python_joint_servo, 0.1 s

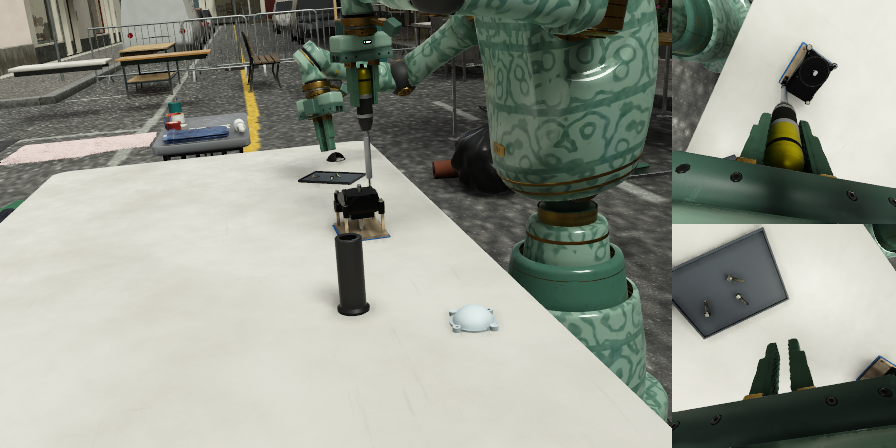R joints 50 43 -34 99 119 -130 37, 489 -261 101, -7 26 -96, -72 66 23, 12. L joints 110 24 -90 105 136 -112 48, 448 58 249, 0 -1 -100, 94 34 0, 31. Torso joints 274. Base. Camera 680 1366 428, -11 -95 -31, -99 14 -8
right.servo_j([0.877, 0.754, -0.599, 1.721, 2.084, -2.269, 0.650])
right.gripper.move(0.012)
left.servo_j([1.917, 0.414, -1.562, 1.834, 2.372, -1.948, 0.840])
left.gripper.move(0.031)
torso.move(0.274)
base.move(0.000, 0.000, 0.000)

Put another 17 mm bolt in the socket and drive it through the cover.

right.servo_j([0.842, 0.761, -0.596, 1.765, 1.987, -2.332, 0.435])
left.servo_j([1.919, 0.413, -1.562, 1.834, 2.374, -1.949, 0.841])
left.gripper.move(0.021)
